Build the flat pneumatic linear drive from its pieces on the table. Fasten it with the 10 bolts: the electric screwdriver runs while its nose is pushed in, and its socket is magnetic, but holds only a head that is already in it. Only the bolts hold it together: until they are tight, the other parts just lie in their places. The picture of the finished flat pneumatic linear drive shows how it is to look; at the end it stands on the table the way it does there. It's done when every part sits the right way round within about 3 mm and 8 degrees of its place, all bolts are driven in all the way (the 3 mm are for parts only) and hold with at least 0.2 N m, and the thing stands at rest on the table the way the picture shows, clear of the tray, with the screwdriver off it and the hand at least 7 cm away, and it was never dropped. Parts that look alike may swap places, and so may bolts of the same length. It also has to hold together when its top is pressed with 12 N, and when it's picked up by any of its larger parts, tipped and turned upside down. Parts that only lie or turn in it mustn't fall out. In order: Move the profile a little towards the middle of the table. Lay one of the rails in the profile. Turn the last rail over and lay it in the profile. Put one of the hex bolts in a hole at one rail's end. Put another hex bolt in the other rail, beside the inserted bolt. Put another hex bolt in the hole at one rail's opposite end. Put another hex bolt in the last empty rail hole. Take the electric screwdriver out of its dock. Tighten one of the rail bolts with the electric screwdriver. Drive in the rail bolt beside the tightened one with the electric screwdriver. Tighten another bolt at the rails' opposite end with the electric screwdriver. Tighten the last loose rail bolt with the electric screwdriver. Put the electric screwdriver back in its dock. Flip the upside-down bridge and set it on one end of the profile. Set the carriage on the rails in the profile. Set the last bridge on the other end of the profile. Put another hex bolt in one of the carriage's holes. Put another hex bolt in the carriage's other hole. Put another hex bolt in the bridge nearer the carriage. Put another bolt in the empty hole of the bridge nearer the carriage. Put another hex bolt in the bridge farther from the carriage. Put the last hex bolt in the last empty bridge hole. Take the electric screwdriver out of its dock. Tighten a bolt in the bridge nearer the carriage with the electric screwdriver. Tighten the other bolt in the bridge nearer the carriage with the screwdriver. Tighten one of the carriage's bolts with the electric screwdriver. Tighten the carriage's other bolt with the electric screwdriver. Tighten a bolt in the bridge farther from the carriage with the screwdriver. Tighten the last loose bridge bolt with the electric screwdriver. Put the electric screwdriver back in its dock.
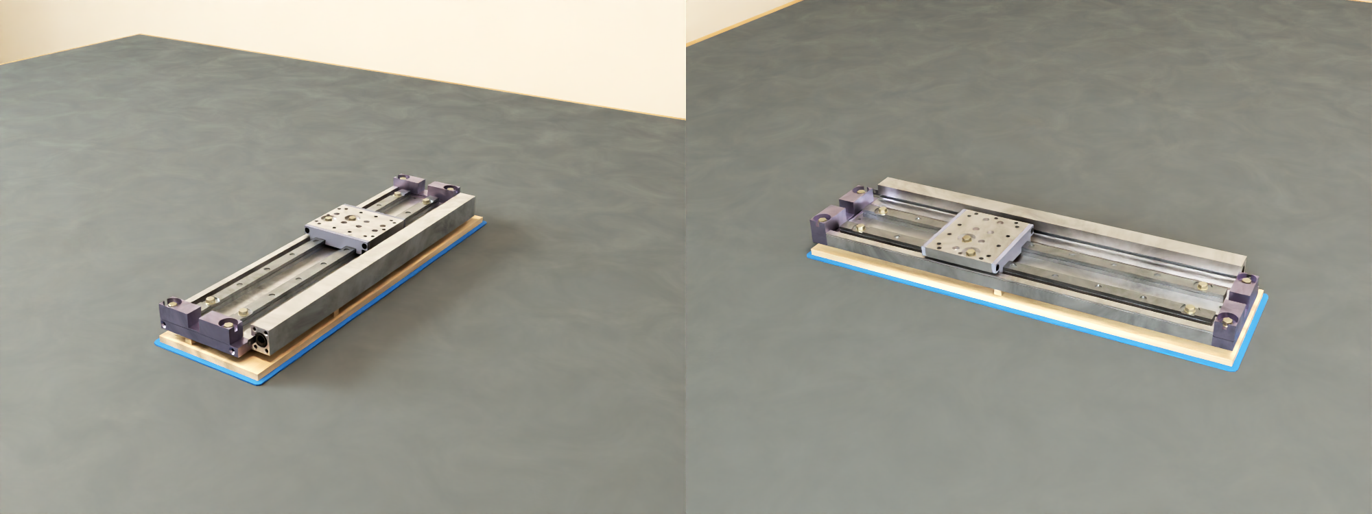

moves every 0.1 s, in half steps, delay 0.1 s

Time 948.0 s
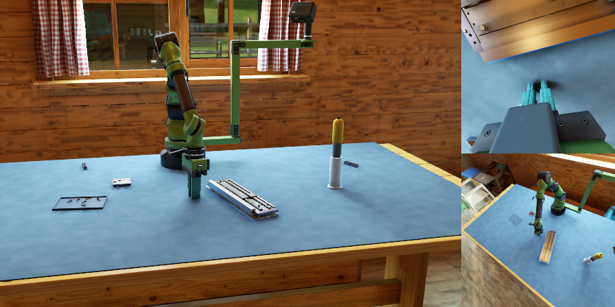C516 R471643617498600499542500409014e448528664

R496500499500500497500
hold
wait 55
R499502499
R499502496500500500497
R499502496500502500507
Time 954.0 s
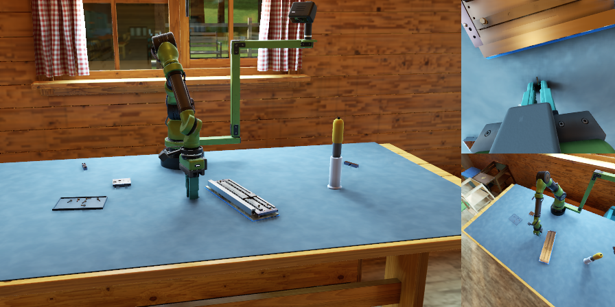C516 R470643617500600500542500409014e446528664

R500504500
R500504500
R500504500
hold
R500502500500500500489
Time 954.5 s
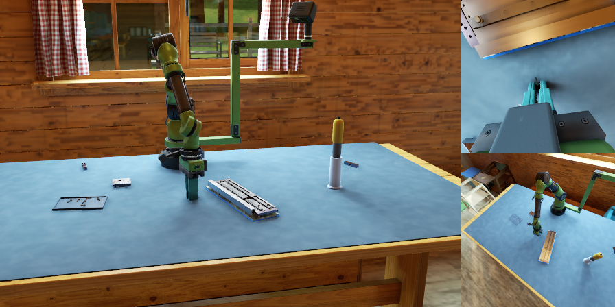C516 R470644616500600500541500409011e446529663

hold
hold
hold
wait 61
R503494500499498504500
R504480501497498508500
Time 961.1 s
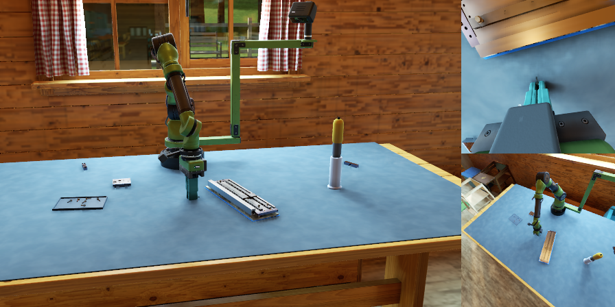C516 R469644616500600500541500409006e446529663

R507470507493500515500
R508470511490500524500
R510476513488498531500
R511480514487498532500
R511482514487500532500
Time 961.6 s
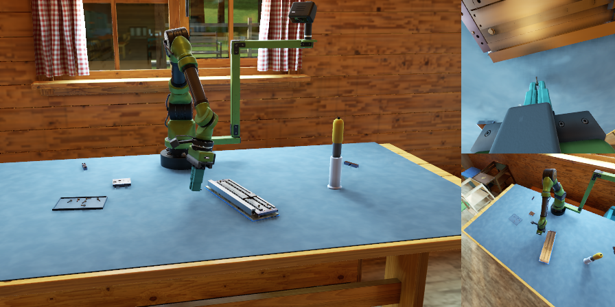C516 R472637619479597491543500410006e456524669

R513484513485500534500
R513484513485498534500
R511482514487498532500
R514482514485498531500
R517486514485498531500
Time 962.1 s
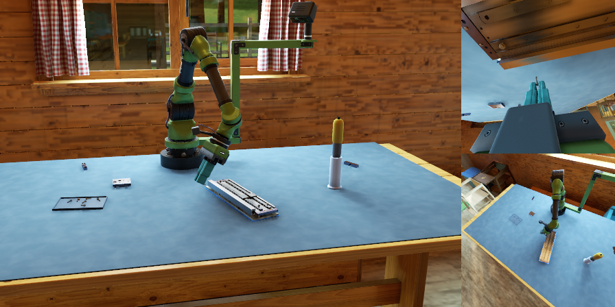C516 R475632623452584477544500410006e469523674

R520486514485500534500
R522484514485500534500
R522484517485498531500
R522486520485498531500
R525488523484498532500
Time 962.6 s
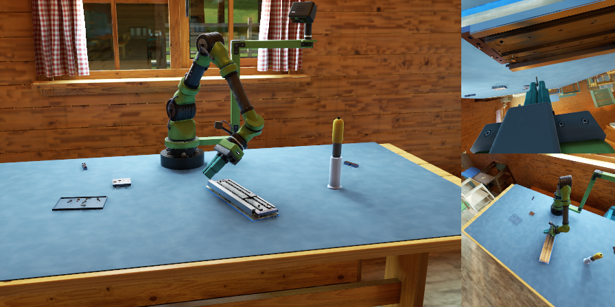C516 R481628627430562465545500411006e483528674

R529490524484498532500
R536492529484500532500
R539496534485500531500
R543500539485498531500
R546506539487498530500
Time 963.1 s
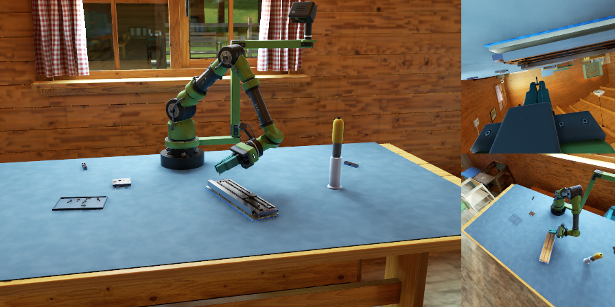C516 R490625635416533456546499411006e501538677

R538512530490500524500
R522520517493500515500e535544505
R511518506496500507500
hold
hold
